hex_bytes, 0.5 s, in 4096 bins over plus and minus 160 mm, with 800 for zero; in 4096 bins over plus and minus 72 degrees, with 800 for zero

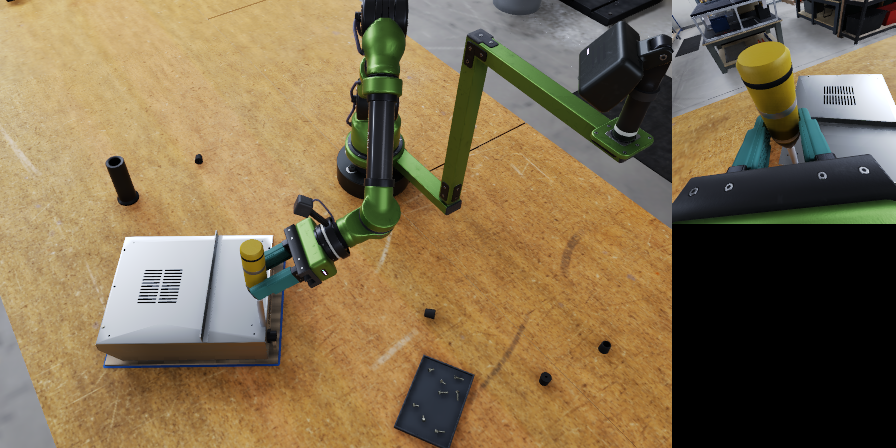R -131 794 574, -88 40 -27, -29 0 96, 36. Camera 997, 0 75 66, 100 1 0

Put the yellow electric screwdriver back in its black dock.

93282A79C800800800FFF
